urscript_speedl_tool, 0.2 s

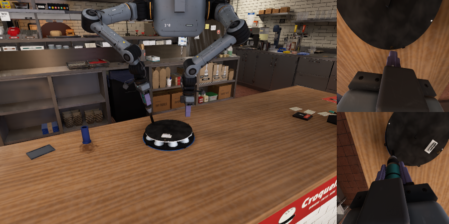R -126 393 1107, 19 97 17, 53 5 -84, 36. L 114 473 1105, 0 100 0, -10 0 99, 0. Base. Camera 597, 0 38 92, 100 0 0

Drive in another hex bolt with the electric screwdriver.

speedl(in_tool([0.011, -0.005, -0.014, -0.01, -0.07, 0.00]), a=5) # right
rq_move(253) # right
speedl(in_tool([0.000, 0.000, 0.000, 0.00, 0.00, 0.00]), a=5) # left
rq_move(255) # left
set_base([0.000, 0.000, 0.00])
